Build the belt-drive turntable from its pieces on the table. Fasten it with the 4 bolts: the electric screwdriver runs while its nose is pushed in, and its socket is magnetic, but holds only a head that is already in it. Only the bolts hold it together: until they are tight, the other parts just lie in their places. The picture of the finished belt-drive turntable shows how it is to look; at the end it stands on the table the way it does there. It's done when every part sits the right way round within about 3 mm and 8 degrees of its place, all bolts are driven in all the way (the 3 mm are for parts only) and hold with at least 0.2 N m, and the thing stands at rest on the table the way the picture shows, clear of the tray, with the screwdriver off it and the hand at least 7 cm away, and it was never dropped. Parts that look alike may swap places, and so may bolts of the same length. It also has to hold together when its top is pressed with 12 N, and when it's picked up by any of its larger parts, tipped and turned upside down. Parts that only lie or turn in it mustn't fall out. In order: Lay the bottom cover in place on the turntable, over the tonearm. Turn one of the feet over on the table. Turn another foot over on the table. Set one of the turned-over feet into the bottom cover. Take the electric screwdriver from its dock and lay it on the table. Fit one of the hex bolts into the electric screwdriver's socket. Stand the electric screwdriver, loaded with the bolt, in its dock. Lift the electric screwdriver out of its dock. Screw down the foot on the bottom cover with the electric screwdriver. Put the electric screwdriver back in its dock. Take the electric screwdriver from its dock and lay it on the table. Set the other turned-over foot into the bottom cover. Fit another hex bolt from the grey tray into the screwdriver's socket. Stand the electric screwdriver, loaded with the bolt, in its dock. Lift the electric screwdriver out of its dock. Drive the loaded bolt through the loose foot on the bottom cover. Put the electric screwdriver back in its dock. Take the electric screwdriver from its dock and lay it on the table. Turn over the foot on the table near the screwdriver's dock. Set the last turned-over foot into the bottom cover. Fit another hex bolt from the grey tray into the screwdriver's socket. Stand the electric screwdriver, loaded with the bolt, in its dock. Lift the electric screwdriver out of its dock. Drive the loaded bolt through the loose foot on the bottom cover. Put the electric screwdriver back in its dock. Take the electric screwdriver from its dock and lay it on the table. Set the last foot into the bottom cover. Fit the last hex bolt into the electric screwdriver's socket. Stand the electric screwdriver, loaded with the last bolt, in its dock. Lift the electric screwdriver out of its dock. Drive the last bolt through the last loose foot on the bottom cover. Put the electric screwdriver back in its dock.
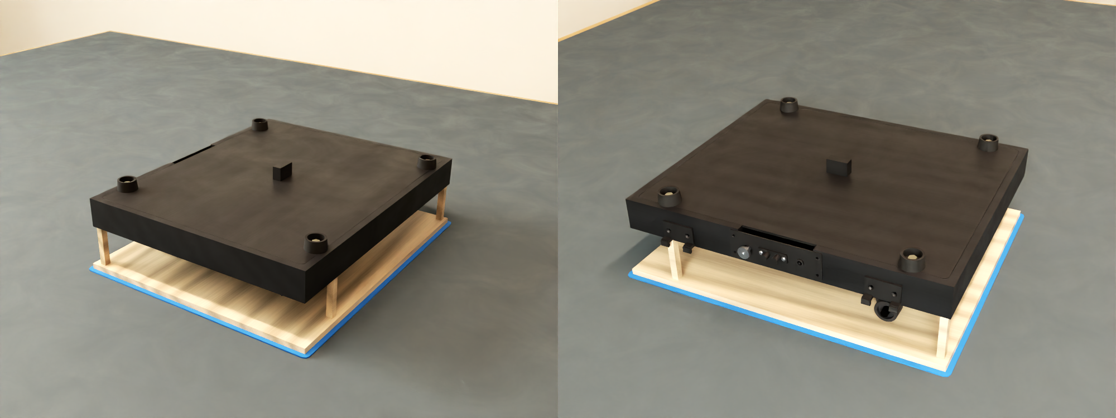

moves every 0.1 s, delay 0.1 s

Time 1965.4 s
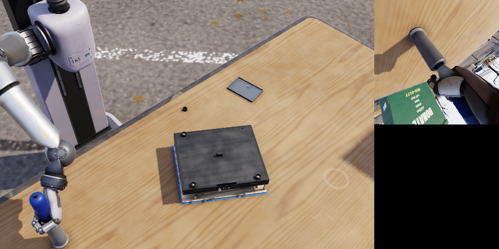C550 R408722352425526440564548440000t533551587i517532566m505531565r492528562e379660436

Rr500509477
Rr501508476
Rr500509477
Ri499506477r500508476
Rr500508477
Rr500508476
Rr500509477
Rr500508476
Rr500509477
Rr501508476
Rr500509477
Rr500508476
Ri500506477r500508477
Rr500508476
Rr500509477
Rr501508476
Rr500509477
Rr500508476
Rr500508477
Rr500508476
Rr500509477
Rr501508476
Rr500509477
Rr500508476
Rr500508477
Rr500508476
Rr500509477
Rr501508476
Rr500509477
Rr500508476
Rr500508477
Rr500508476
Rt497511494r500509477
Rr501508476
Rr500509477
R500498500r500508476
R500499500r500508477
R500500500t496511493r500508476
R500501501r500509477
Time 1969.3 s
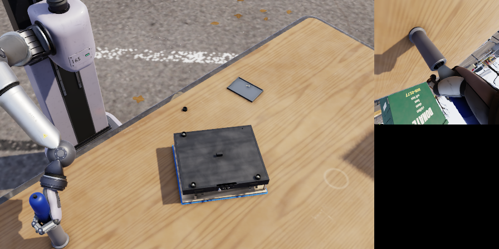C550 R408722352425526440564548440000t533551587i517532566m505531565r492528562e379660436

R500501501r500508476
R500501501t495511494r500509477
R500501501r500508476
R500501501r500509477
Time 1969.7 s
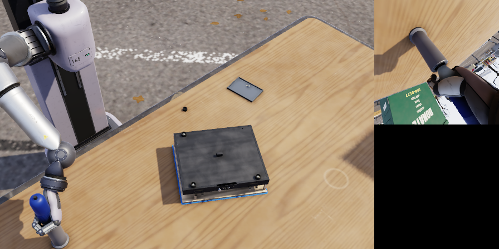C550 R408723351425526440564548440000t533551587i517532566m505531565r492528562e379661436

R500502501r501508476
Rr500509477
R501501501r500508476
R501501501r500508477
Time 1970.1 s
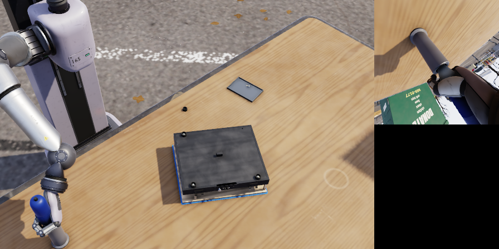C550 R408724351424526440564548440000t533551587i517532566m505531565r492528562e379661435

R501501502r500508476
R501502501r500509477
R501502501r500508476
R500498501r500509477
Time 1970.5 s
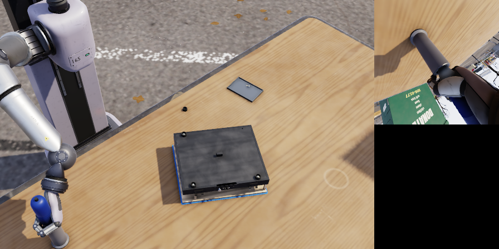C550 R408725352425526439564548440000t533551587i517532566m505531565r492528562e380662435

Rr501508476
Rr500509477
Rr500508476
Rr500508477
Rr500508476
Rr500509477
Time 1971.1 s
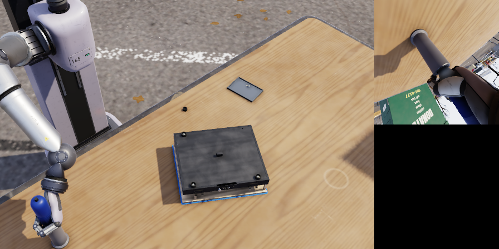C550 R408724351425526439564548440000t533551587i517532566m505531565r492528562e380661435

Rr501508476
Rr500509477
Rr500508476
Rt496511494r500508477
Rr500508476
Ri501506477r500509477
Rr500508476
Rr500509477
Rr500508476
Rr500509477
Ri500506477r501508476
Rr500509477
Rr500508476
Rr500508477
Rr500508476
Rr500509477
Rr500508476
Rr500509477
Ri499506477r500508476
Rr500509477
Rr500508476
Rr500509477
Rr500508476
Rr500509477
Rr501508476
Rr501509477
Rr501508476
Ri500506477r500508477
Rr500508476
Rr500508477
Rr500508476
Rr500508477
Rr500508476
Rr500508477
Rr500508476
Rr500508477
Rr500508476
Rr500508477
Rr500508476
Rr500508477
Rr500508476
Rr500509477
Rr501508476
Rr500509477
Rr500508476
Rr500508477
Rr500508476
Rr500509477
Rr501508476
Rr500509477
Rr500508476
Rr500508477
Rr500508476
Rr500509477
Rr500508476
Rr500509477
Rr501508476
Rt498502499i500502491m500502492r500501493
Rt498496505i500498502m500502496
Rt492478516i501507526m500505512r499500505
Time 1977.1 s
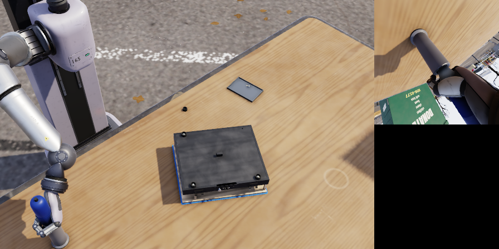C550 R408724351425526439564548440000t533548589i517533568m504532567r492529563e380661435

Rt486457518i502533539m500526533r498516530
R500499501t485454510i502550531m499553536r497543539
Rt486464501i502545511m499551524r498553530
R500499501500500500500t490479496i499526497r500540510
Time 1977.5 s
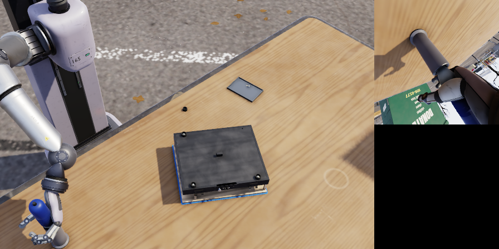C550 R408724352425526439564548440065t519500606i519579607m504577606r489565603e380661435

Rt493485495m500513499
Rt495490496r500511498
Rt496493497r500508499
Rt498497499
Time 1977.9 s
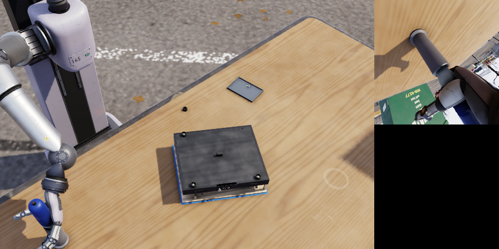C550 R408724352425526439564548440080t511485601i518585605m504590605r490588603e380661435

Rt499500500
Rt500503501
Rt501503501
Rt501504501
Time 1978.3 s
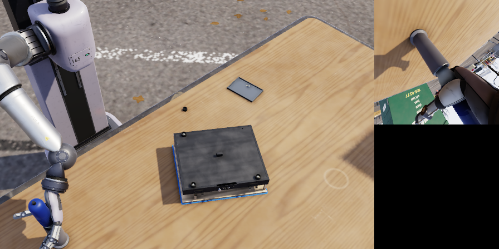C550 R408724352425526439564548440080t510485601i518585605m504590605r490590603e380661435

Rt501504501
Rt501503501
Rt500502501
Rt501501501
